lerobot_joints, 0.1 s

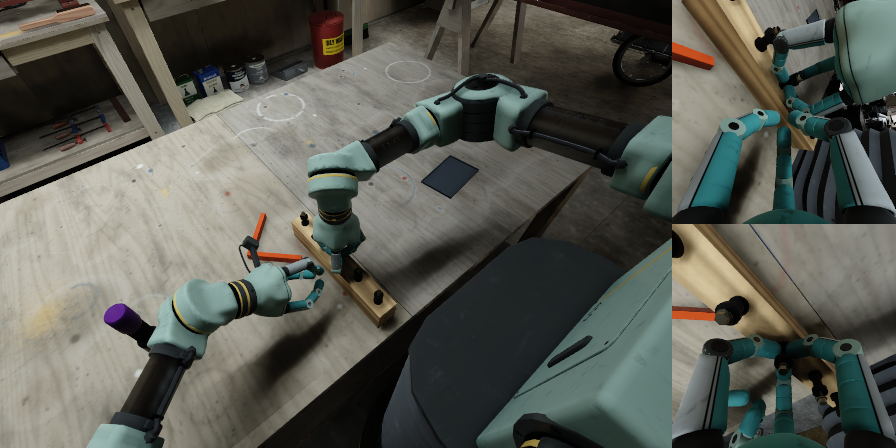R joints 80 8 -96 91 -132 100 34, 465 31 62, 0 0 -100, -95 -32 0, 7, tips 0 -12 132, 10 6 133, -10 5 132. L joints 49 53 -67 104 -80 56 -79, 443 106 93, 0 -85 -53, 1 -53 85, 12, tips 0 14 146, 12 -7 146, -12 -7 146. Torso joints 346. Base. Camera 151 245 661, 51 -35 -78, -61 -79 -5
{"right_j1.pos": 79.5, "right_j2.pos": 8.4, "right_j3.pos": -95.7, "right_j4.pos": 90.5, "right_j5.pos": -131.5, "right_j6.pos": 100.0, "right_j7.pos": 33.8, "right_grip.pos": 5, "right_thumb_x.pos": 0.0, "right_thumb_y.pos": -12.5, "right_thumb_z.pos": 132.2, "right_index_x.pos": 10.0, "right_index_y.pos": 5.6, "right_index_z.pos": 132.7, "right_middle_x.pos": -9.6, "right_middle_y.pos": 5.5, "right_middle_z.pos": 132.0, "left_j1.pos": 48.7, "left_j2.pos": 52.5, "left_j3.pos": -66.8, "left_j4.pos": 103.8, "left_j5.pos": -80.5, "left_j6.pos": 55.8, "left_j7.pos": -79.5, "left_grip.pos": 8, "left_thumb_x.pos": 0.0, "left_thumb_y.pos": 13.9, "left_thumb_z.pos": 146.4, "left_index_x.pos": 12.2, "left_index_y.pos": -7.1, "left_index_z.pos": 146.3, "left_middle_x.pos": -12.1, "left_middle_y.pos": -7.0, "left_middle_z.pos": 146.4, "t1.pos": 345.6, "forward.pos": 0.0, "left.pos": 0.0, "turn_left.pos": 0.0}

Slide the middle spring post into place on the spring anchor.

{"right_j1.pos": 79.5, "right_j2.pos": 8.4, "right_j3.pos": -95.7, "right_j4.pos": 90.6, "right_j5.pos": -131.6, "right_j6.pos": 99.9, "right_j7.pos": 33.8, "right_grip.pos": 5, "right_thumb_x.pos": 0.0, "right_thumb_y.pos": -13.5, "right_thumb_z.pos": 132.2, "right_index_x.pos": 11.0, "right_index_y.pos": 5.6, "right_index_z.pos": 132.7, "right_middle_x.pos": -10.6, "right_middle_y.pos": 5.5, "right_middle_z.pos": 132.0, "left_j1.pos": 48.7, "left_j2.pos": 52.5, "left_j3.pos": -66.9, "left_j4.pos": 103.9, "left_j5.pos": -80.6, "left_j6.pos": 55.8, "left_j7.pos": -79.3, "left_grip.pos": 9, "left_thumb_x.pos": 0.0, "left_thumb_y.pos": 13.9, "left_thumb_z.pos": 146.4, "left_index_x.pos": 12.0, "left_index_y.pos": -7.1, "left_index_z.pos": 146.6, "left_middle_x.pos": -12.0, "left_middle_y.pos": -7.2, "left_middle_z.pos": 146.7, "t1.pos": 345.6, "forward.pos": 0.0, "left.pos": 0.0, "turn_left.pos": 0.0}
